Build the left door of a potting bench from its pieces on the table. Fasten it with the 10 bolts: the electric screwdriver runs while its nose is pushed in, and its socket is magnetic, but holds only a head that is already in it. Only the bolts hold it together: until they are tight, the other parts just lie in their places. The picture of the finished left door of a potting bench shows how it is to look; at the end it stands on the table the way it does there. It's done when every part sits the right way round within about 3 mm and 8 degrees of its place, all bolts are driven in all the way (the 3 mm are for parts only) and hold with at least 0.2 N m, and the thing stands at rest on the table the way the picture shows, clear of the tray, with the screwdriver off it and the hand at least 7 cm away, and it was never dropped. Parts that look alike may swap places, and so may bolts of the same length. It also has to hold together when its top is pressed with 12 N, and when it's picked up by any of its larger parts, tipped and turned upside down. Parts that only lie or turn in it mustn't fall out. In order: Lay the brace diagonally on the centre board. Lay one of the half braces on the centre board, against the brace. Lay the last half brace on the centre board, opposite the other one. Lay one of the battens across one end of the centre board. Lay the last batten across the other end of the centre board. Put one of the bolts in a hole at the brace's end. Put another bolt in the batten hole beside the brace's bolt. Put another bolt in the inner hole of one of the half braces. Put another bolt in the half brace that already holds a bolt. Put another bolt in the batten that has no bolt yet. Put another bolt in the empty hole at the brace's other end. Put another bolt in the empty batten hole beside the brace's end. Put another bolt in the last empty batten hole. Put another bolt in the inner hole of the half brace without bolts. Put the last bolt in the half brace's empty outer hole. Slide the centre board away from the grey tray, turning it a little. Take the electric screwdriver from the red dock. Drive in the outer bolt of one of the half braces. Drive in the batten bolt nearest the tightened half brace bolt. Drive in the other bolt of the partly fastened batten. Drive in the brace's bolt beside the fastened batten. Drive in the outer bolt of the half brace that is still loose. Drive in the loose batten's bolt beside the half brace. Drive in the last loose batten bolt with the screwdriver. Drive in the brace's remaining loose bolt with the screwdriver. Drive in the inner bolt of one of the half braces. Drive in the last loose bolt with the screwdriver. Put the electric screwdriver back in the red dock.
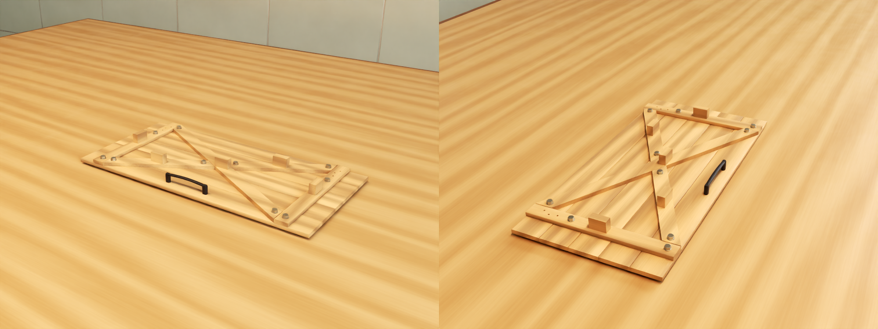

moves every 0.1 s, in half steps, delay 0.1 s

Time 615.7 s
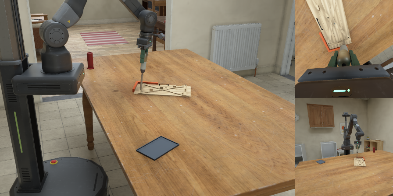C523 R494625661488599495468491406035e447492653

R497506497
R497506497
R497506497
R497506499
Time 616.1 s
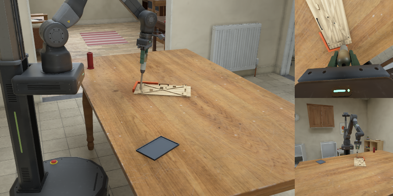C523 R494626661488599495468492406035e447492654

R497506499
R495506498501500497500
R492504496501500496500
R490502495502500493500
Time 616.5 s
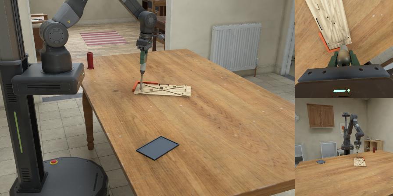C523 R493626661489599495468492406035e447493654

R488502496502500493500
R488502496502502493500
R488502496502504493500
R490502495504502492500
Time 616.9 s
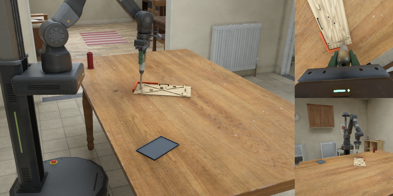C523 R492626660494600497468495405035e445491653

R489504493504500494500
R490504495502500495500
R488504496502500493500
R488502496502500493500
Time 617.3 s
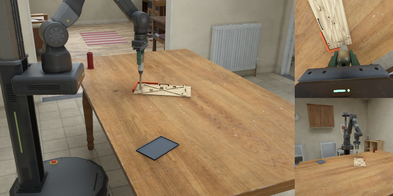C523 R490626659498600499467499406035e443489652

R492504496
hold
R497506499500500500500
hold
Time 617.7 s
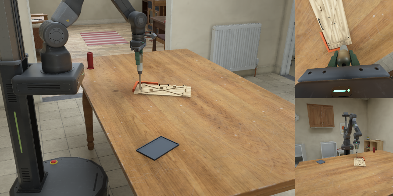C523 R489626659502600500467501406035e441488652

hold
R497506499
hold
R499506498
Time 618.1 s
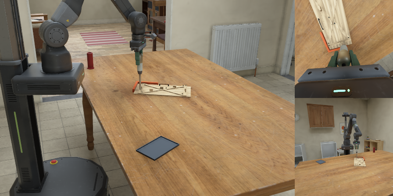C523 R488627659502600500467501406035e441488652

R499506498
R497506499
R497506499
R497506499
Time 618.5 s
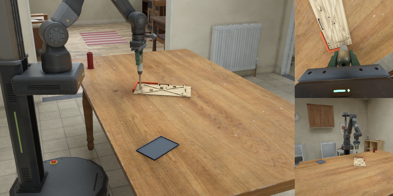C523 R489627659502600500467501406035e442488652

R497508499
hold
R497508499
hold
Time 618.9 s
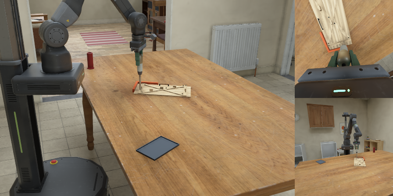C523 R488627659502600500467501406035e442488652

hold
hold
hold
R497508499
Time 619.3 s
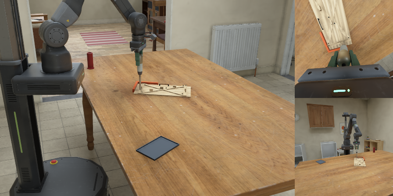C523 R488627659502600500467501406035e442488652

hold
R497510499
hold
hold
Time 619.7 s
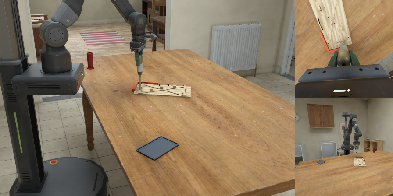C523 R488628659502600500467501406035e442489652

R497510499
hold
R497512499
hold
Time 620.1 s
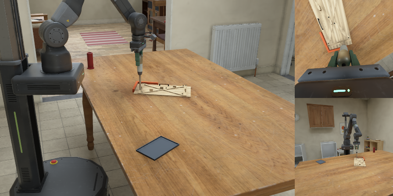C523 R488628659502600500467501406035e442489652

hold
R497512497
R497514497
hold
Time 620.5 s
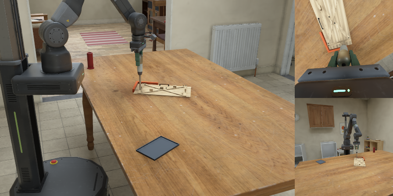C523 R488628659502600500468501405035e442489652

hold
R499516498
hold
hold
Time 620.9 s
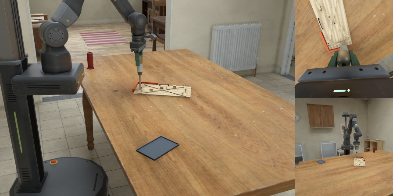C523 R488628659502600500467501405035e442489652

hold
R497518499
hold
hold
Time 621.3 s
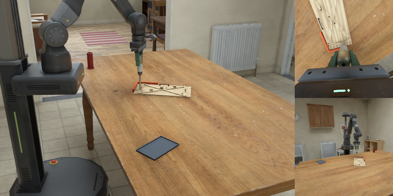C523 R489628659502600500467501405035e443489652

hold
hold
hold
hold
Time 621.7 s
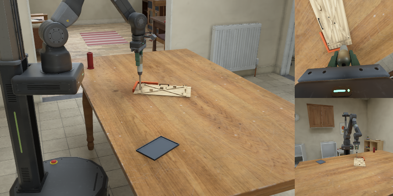C523 R488628659502600500467501405035e442489652

hold
hold
R497512499
R499506498
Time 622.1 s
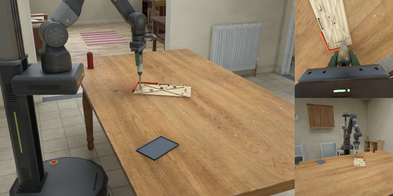C523 R488628659502600500467501405035e442489652

R504502499499500504500
R511500501499500509500
R520502504498500518500
R528504503498500524500
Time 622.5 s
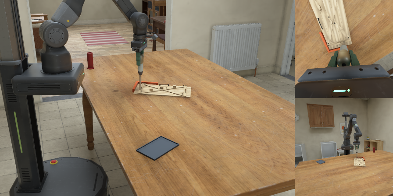C523 R490627659498600500467499405035e443489652

R532506502498500526500
R534508501498500524500
R532510500497500522500
R529510499496500520500
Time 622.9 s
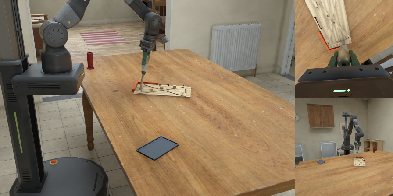C523 R496627660480598498468492405035e454497653

R525510498495500516500
R521510499496500512500
R512504498498500507500
R505498496498500501500
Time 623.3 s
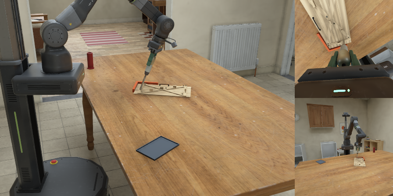C523 R502629660463593496470484406035e463505654

R499494496
R497488499
R495482504501500496500
R493476511500500494500
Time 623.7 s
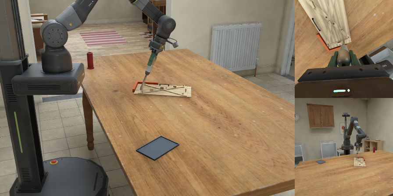C523 R503628660463593496470484406034e462505654

R489474525502500487500
R483480542504500480500
R475484551504500473500
R469486557503500472500
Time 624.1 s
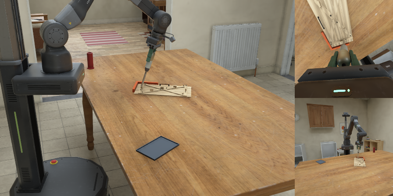C523 R502624664470595496469487406034e456499655

R469486559504500469500
R471488558503500472500
R478492546503500478500
R483498531503500484500
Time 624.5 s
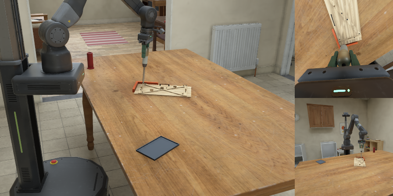C523 R495621678494600499467497406034e443492660

R490502514503500490500
R495502504
R497502497
hold
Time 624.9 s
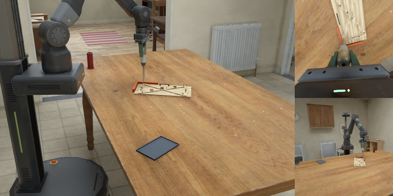C523 R493622683501600501467501406034e439490662

hold
R499496498
hold
hold
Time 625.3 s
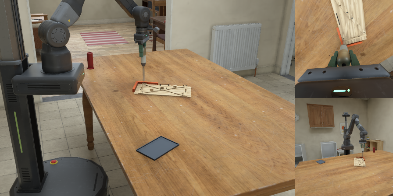C523 R493622683501600501467501406034e439491662

hold
hold
hold
hold
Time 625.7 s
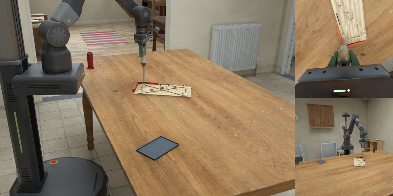C523 R493622683501600501467501406034e439491662

hold
hold
hold
hold
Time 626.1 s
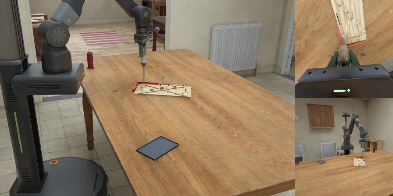C523 R493622683501600501467501406034e439491662

hold
hold
hold
hold
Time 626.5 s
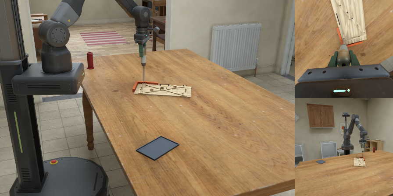C523 R493622683501600501467501406034e439491662

hold
hold
hold
hold
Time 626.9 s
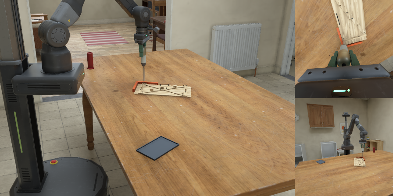C523 R493622683501600501467501406034e439491662

hold
hold
hold
hold
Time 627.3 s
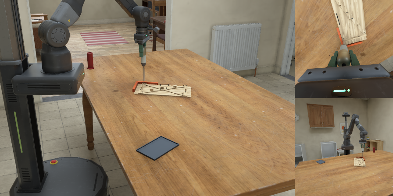C523 R493622683501600501467501406034e439491662

hold
hold
hold
hold
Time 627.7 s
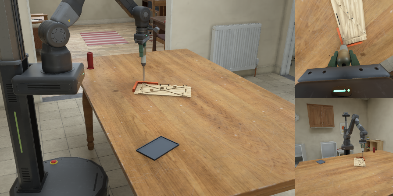C523 R493622683501600501467501406034e439491662

hold
hold
hold
hold
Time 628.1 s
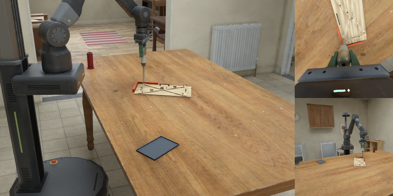C523 R493622683501600501467501406034e439491662

hold
hold
hold
hold
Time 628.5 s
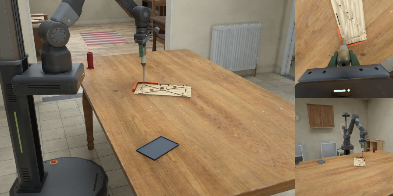C523 R493622683501600501467501406034e439491662

hold
hold
hold
hold
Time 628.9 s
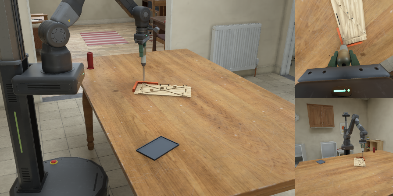C523 R493622683501600501467501406034e439491662

hold
hold
R500498500498500501500
R501498504497500503500
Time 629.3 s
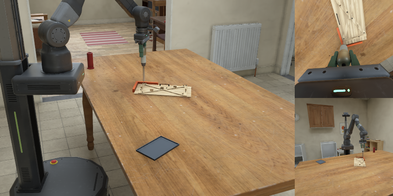C523 R493622683501600501467501406034e439491662

R504498505498500505500
R506498506498500507500
R506500504496500508500
R504500505496498506500
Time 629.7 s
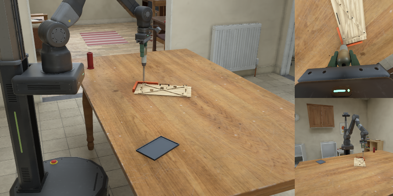C523 R494623684497600499467498406034e441492663

R504500505498498505500
R506500504498500505500
R506500500498502505500
R507500502498500505500
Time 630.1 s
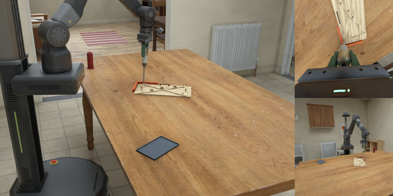C523 R495623685493600496468494406034e444495665

R504500501496500506500
R504500501498500505500
R501502497
R499502496
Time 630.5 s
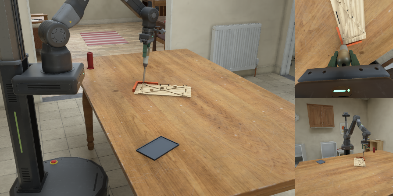C523 R497624686489599493468490406034e446497666

R497502497
R499502496
R499504496
R499504496
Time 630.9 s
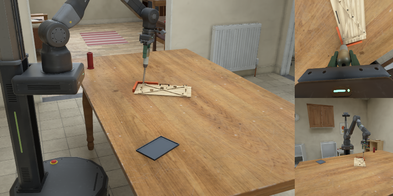C523 R497625686488599493468490406034e447498667

R499504496
hold
R497506497
R494506496501500496500
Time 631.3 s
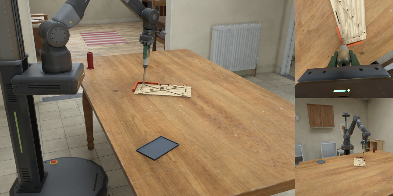C523 R497626685488599494468490406034e447498667

R491504492
R489502493502500493500
R489502491504500492500
R489500493502500495500
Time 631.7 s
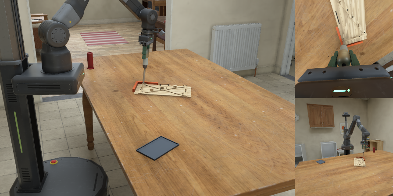C523 R496626685491599495468492406034e446497666

R489502493502500495500
R487504492502500493500
R487502492504500494500
R489502493502500495500
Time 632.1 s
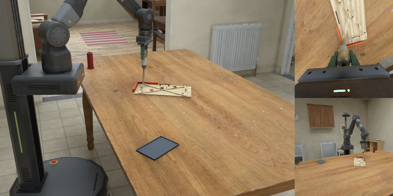C523 R494626684496600498468497405034e443494665

R489504493502500495500
R487504494502500495500
hold
R496504499
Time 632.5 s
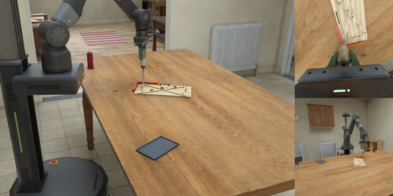C523 R492626683501600501468501405034e441492663

R497506499
R497506499
R499506496
hold
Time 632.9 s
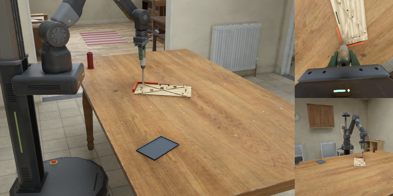C523 R492626683501600500468501405034e441492664

R499506498
hold
R499506498
hold
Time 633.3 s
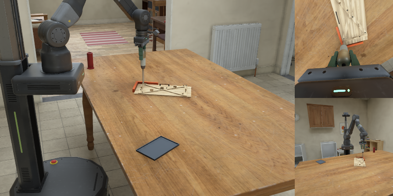C523 R492627683500600500468501405034e441493664

hold
hold
R497506497
hold
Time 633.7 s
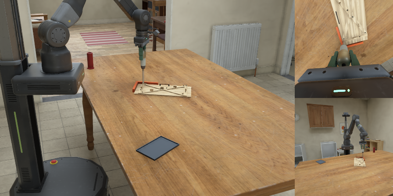C523 R492627683500600501468501405034e442493664

R497506497
hold
hold
R497506497
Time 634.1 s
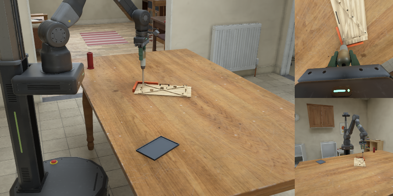C523 R492627683501600501468501405034e442493664

hold
R497506499
hold
R496506499
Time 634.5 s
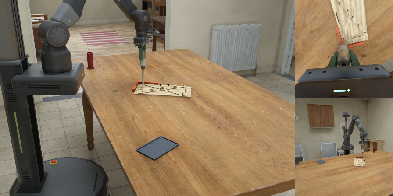C523 R492627683501600501468501405034e442493664

R496506499
hold
R497506499
hold
